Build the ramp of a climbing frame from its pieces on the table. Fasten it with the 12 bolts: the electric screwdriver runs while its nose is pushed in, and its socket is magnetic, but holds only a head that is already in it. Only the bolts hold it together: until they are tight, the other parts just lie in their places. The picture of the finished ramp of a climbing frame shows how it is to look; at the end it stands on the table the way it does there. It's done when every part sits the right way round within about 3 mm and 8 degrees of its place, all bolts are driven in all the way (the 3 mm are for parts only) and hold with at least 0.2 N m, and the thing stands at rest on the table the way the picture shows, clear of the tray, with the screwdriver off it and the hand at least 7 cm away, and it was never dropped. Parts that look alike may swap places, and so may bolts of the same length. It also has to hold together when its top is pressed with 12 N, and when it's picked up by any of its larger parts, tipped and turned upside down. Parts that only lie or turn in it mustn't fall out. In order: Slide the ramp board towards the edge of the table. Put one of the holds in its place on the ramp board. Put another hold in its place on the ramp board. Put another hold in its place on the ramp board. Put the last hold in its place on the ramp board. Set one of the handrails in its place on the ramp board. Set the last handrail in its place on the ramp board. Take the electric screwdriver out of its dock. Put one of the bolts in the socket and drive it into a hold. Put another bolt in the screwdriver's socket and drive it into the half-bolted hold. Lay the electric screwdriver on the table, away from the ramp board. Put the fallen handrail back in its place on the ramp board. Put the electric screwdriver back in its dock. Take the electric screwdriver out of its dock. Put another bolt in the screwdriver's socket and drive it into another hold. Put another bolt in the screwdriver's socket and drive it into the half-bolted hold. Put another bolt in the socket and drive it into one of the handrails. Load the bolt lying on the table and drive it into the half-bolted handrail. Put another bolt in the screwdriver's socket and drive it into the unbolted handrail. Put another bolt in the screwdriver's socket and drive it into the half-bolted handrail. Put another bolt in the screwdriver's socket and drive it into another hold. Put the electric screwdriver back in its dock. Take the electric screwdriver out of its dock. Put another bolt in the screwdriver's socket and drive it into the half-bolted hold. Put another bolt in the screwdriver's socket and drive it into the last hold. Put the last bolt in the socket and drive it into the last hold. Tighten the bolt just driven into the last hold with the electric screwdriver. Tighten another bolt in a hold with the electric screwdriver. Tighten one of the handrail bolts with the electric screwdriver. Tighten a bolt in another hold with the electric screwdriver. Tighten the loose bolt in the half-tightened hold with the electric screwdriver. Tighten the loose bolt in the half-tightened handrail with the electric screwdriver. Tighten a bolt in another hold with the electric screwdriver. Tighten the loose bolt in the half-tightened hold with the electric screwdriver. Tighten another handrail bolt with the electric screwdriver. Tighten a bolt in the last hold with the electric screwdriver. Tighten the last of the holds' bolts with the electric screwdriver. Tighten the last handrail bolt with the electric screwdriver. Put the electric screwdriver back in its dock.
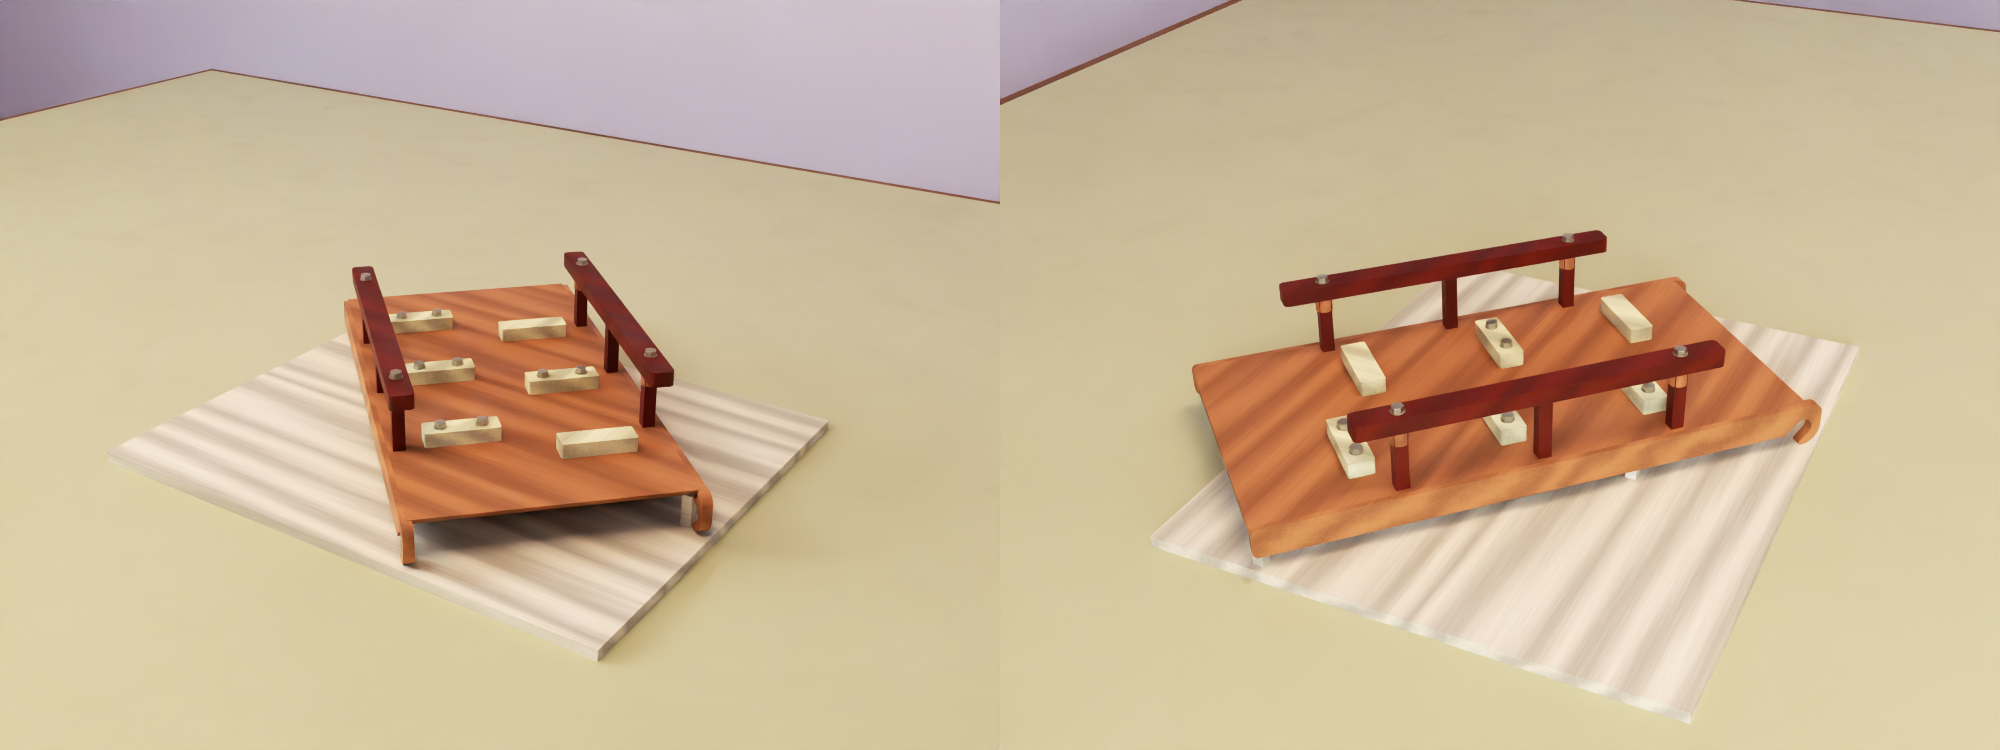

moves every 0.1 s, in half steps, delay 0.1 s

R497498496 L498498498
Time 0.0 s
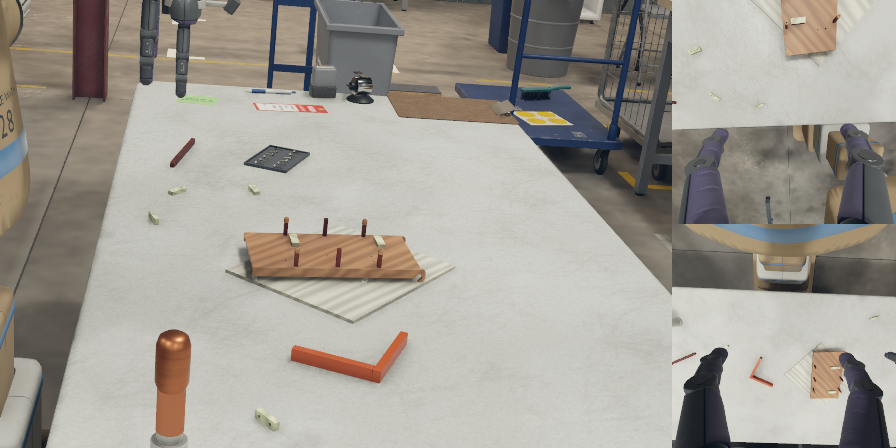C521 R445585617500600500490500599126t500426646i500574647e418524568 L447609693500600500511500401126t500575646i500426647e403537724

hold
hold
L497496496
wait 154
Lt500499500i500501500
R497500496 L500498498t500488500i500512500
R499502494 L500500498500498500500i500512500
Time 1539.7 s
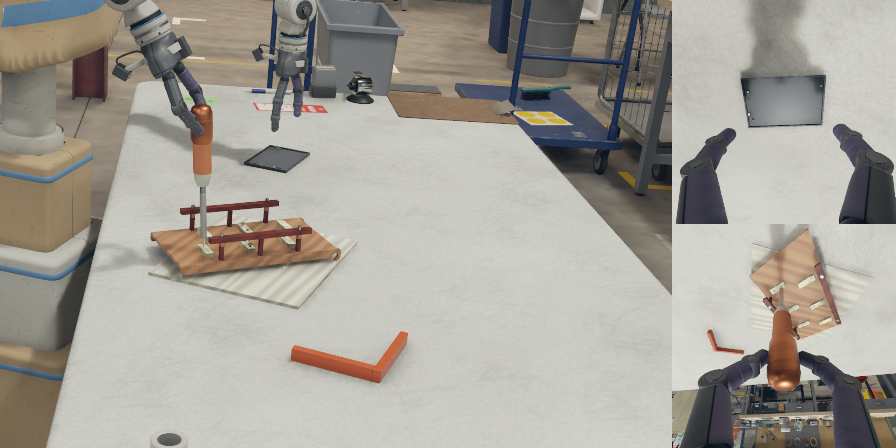C521 R457621671551586497512496599029t500476645i500522646e402540629 L488658818500600499532501595114t500566646i500435647e456566854

hold
hold
hold
hold
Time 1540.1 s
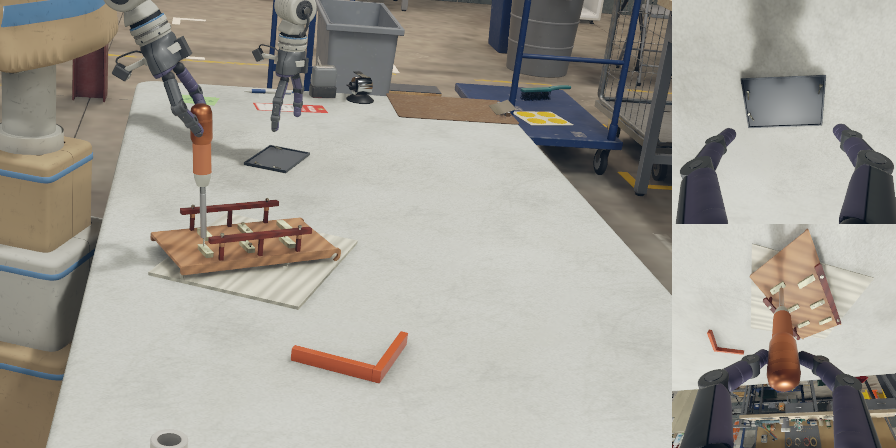C521 R457621671551586497512496599029t500476645i500522646e402540629 L488658818500600499532501595114t500566646i500435647e456566854

hold
hold
hold
hold
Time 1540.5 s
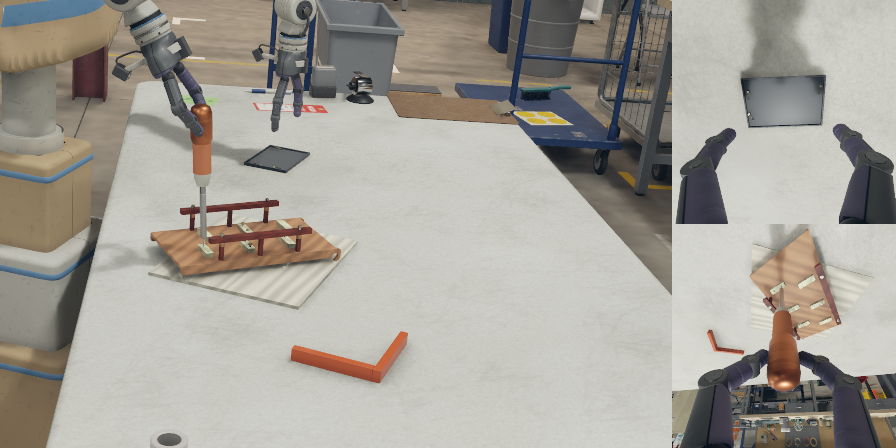C521 R457621671551586497512496599029t500476645i500522646e402540629 L488658818500600499532501595114t500566646i500435647e456566854

hold
hold
hold
hold
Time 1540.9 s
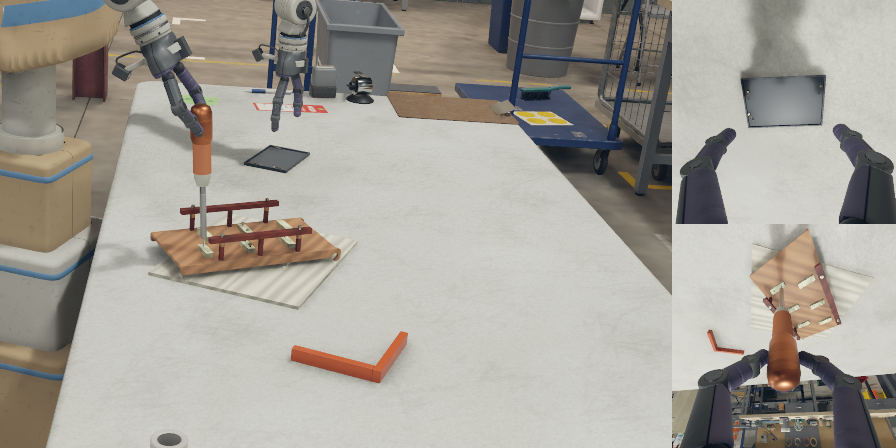C521 R457621671551586497512496599029t500476645i500522646e402540629 L488658818500600499532501595114t500566646i500435647e456566854

hold
hold
hold
hold
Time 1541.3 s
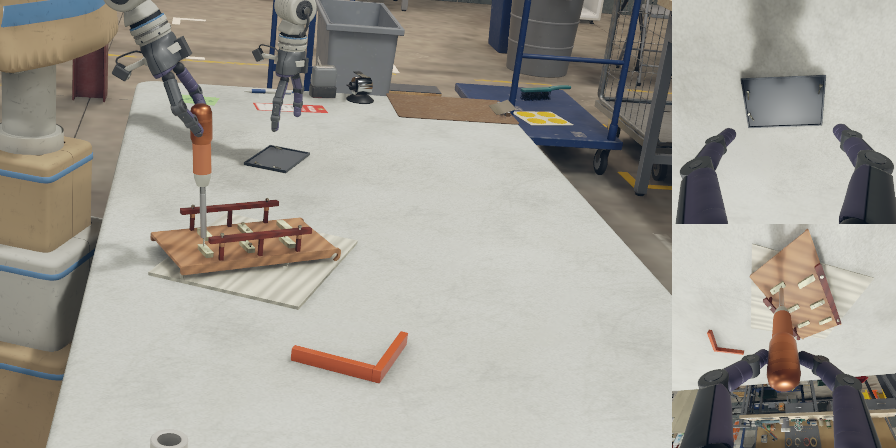C521 R457621671551586497512496599029t500476645i500522646e402540629 L488658818500600499532501595114t500566646i500435647e456566854

hold
hold
hold
hold
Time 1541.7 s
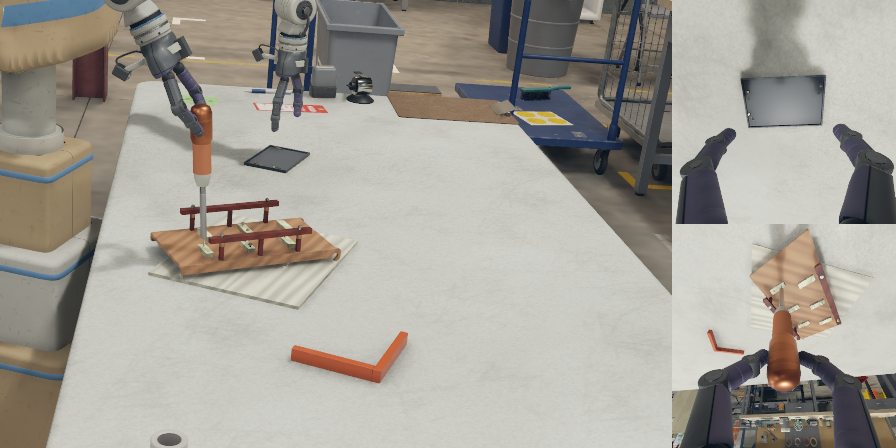C521 R457621671551586497512496599029t500476645i500522646e402540629 L488658818500600499532501595114t500566646i500435647e456566854

hold
hold
Ri500467485
hold
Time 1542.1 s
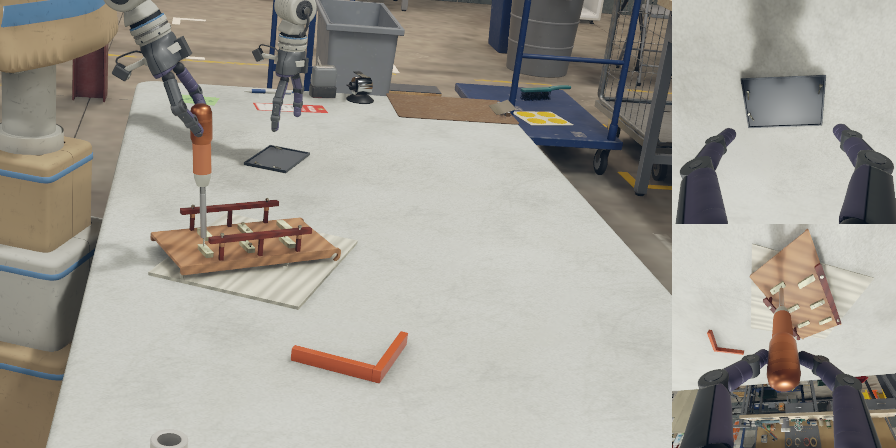C521 R457621671551586497512496599029t500476645i500522646e402540629 L488658818500600499532501595114t500566646i500435647e456566854

hold
hold
hold
hold
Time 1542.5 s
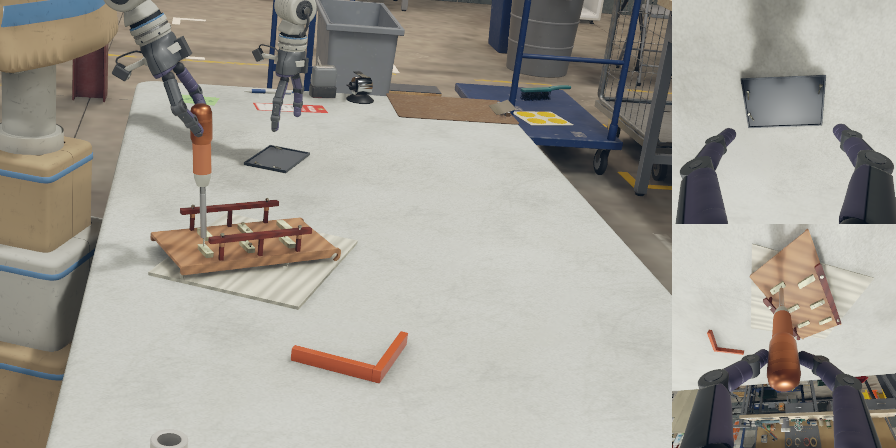C521 R457621671551586497512496599029t500476645i500522646e402540629 L488658818500600499532501595114t500566646i500435647e456566854

hold
hold
hold
hold
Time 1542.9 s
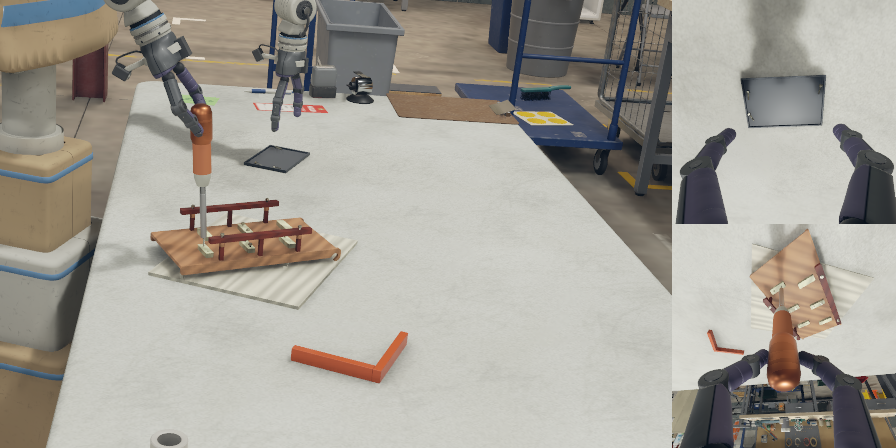C521 R457621671551586497512496599029t500476645i500522646e402540629 L488658818500600499532501595114t500566646i500435647e456566854

hold
hold
hold
R498496500
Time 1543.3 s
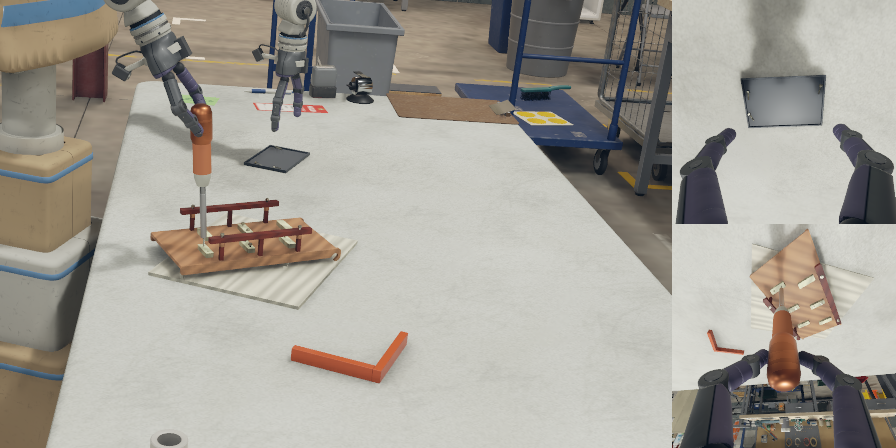C521 R457621671551586497512496599029t500476645i500522646e402540629 L488658818500600499532501595114t500566646i500435647e456566854

R498494500
R498492500
R498490500
hold
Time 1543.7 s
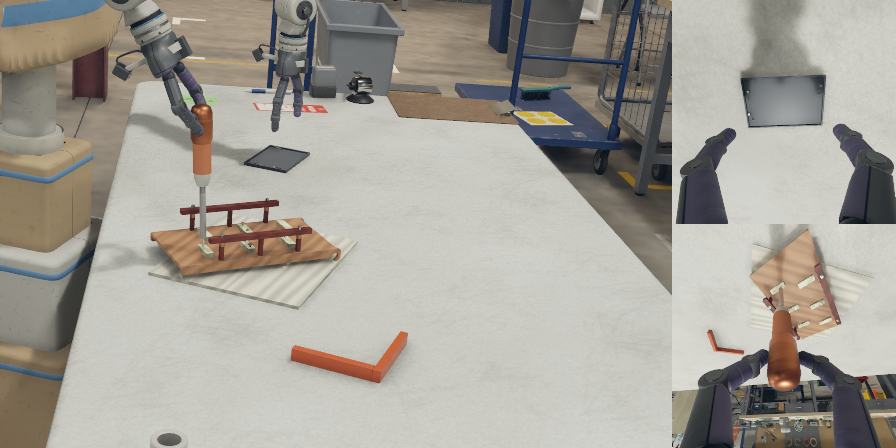C521 R457621671551586497512496599029t500476645i500522646e402540629 L489658818500600499532501595114t500566646i500435647e456566854

hold
hold
R496496499
R496498499
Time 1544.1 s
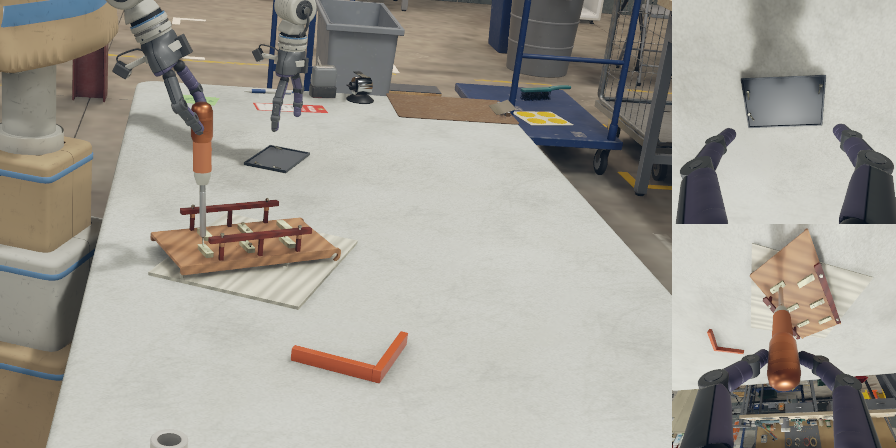C521 R458620671551586497512496599029t500476645i500522646e402539629 L488658818500600499532500595114t500566646i500435647e456566854

R496498501
R496500501
Ri500467484
R498500498
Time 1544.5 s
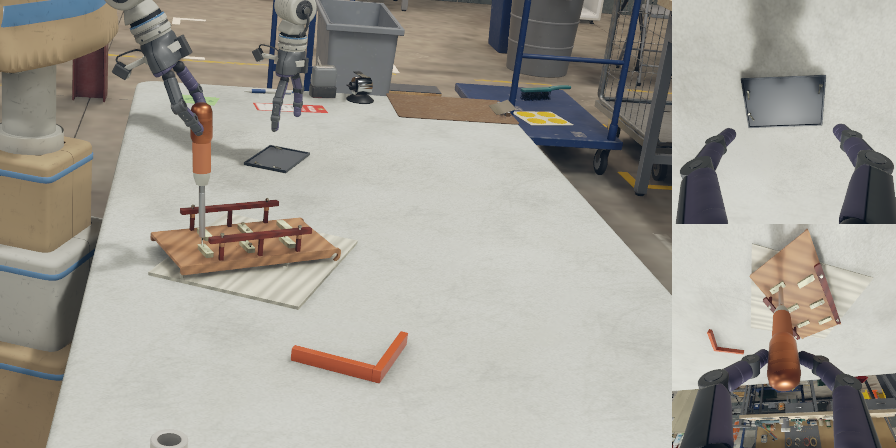C521 R457621671551586497512496599029t500476645i500522646e402540629 L488658818500600499532500595114t500566646i500435647e456566854

hold
hold
hold
hold
